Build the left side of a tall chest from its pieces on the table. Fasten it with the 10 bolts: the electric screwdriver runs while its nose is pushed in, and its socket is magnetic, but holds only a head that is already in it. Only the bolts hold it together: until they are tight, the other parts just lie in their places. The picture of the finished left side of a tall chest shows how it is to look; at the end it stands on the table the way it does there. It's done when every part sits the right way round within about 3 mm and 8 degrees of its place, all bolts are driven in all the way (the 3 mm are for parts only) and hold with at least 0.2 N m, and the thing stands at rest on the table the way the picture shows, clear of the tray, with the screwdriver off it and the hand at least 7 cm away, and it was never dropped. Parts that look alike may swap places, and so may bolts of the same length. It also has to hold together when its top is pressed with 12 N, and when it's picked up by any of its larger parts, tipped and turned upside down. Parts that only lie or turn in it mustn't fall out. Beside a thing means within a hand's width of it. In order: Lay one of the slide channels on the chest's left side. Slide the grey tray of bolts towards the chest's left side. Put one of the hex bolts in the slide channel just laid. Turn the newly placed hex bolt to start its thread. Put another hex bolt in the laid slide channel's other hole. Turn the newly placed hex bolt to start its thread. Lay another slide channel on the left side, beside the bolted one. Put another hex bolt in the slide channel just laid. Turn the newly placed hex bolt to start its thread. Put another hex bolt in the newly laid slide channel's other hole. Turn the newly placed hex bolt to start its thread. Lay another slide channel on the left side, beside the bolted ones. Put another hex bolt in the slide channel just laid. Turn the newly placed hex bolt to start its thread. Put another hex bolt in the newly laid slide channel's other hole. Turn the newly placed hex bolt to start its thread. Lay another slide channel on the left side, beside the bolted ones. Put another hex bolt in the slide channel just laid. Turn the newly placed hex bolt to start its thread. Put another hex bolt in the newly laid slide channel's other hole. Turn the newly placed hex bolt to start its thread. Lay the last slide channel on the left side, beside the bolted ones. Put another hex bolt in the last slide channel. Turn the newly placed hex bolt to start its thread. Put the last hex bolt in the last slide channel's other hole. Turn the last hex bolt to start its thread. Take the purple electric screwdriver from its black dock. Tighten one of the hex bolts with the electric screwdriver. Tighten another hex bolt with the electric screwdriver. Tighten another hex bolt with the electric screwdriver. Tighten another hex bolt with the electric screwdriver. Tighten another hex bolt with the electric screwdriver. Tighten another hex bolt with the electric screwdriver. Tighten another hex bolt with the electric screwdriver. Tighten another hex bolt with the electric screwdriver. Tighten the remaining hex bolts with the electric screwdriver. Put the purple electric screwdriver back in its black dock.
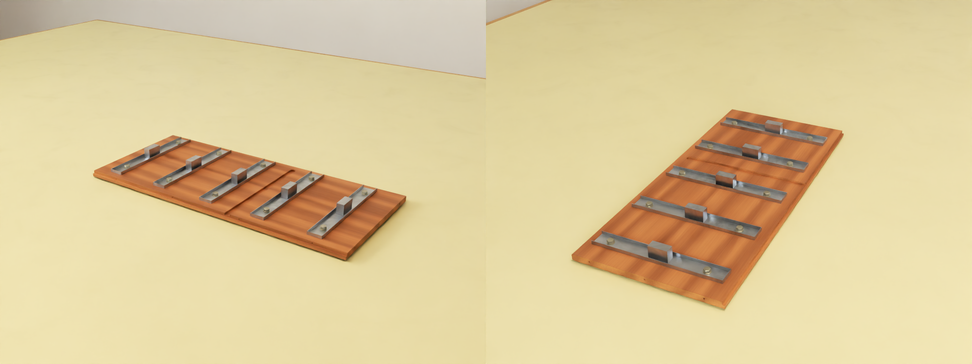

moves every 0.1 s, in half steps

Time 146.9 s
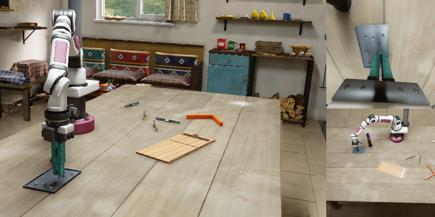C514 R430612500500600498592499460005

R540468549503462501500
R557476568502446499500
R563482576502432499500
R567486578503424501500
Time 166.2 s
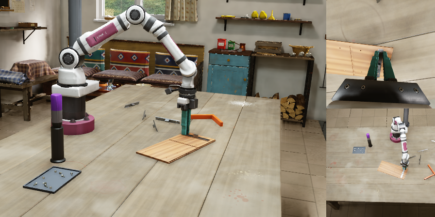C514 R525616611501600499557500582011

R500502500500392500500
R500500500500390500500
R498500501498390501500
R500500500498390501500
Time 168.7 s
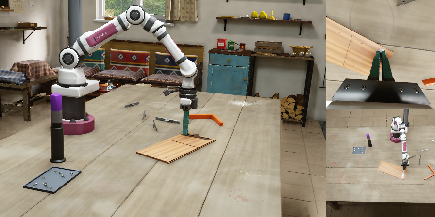C514 R525616611501600500533500595005

R500504500500602500500
R500504500502600499500
R500504500502600499500
R500504500500600500500
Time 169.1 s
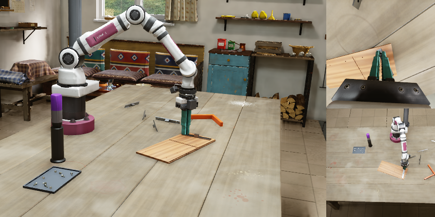C514 R525616611501600500589499546005

R501504502500602500500
R501504502502602499500
R501504502502600499500
R501504502502600499500
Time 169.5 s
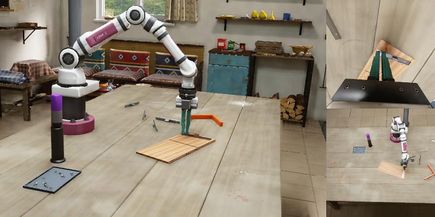C514 R525616611500600500598499481005

R500504500500600500500
R500504500500600500500
R500504500500602500500
R500504500499602498500
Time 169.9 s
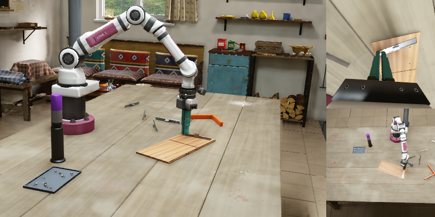C514 R524616611500600500550500413005

R500504500499600498500
R500504500500600500500
R500504500500586500500
R500504500500546500500
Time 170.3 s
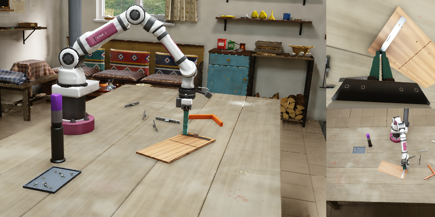C514 R525616612500600500487500401005

R500504500500514500500
hold
hold
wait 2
R500500500
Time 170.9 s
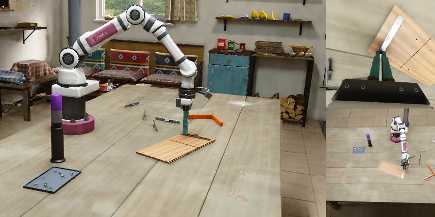C514 R525616612500600500484500401005

R502498499
R502496499
hold
hold
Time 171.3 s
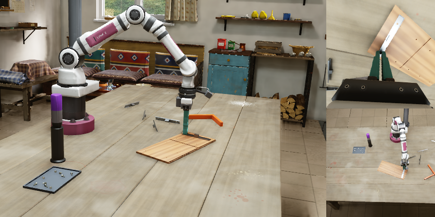C514 R525615612500600500485500401005

hold
hold
hold
hold
